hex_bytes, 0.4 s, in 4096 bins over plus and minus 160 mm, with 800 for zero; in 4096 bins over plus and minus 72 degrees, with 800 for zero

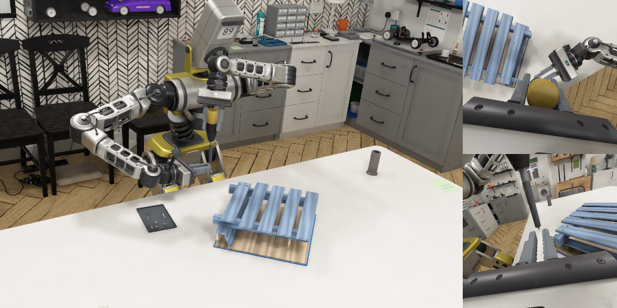R -30 790 1560, 83 7 55, 55 0 -83, 12. L -19 638 1560, -6 91 -42, -99 1 17, 36. Base. Camera 944, 3 42 90, 100 -7 0

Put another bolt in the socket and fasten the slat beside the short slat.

7598205C181B6CF762E4682F5DB7AE8817FA6EAC2D800800800
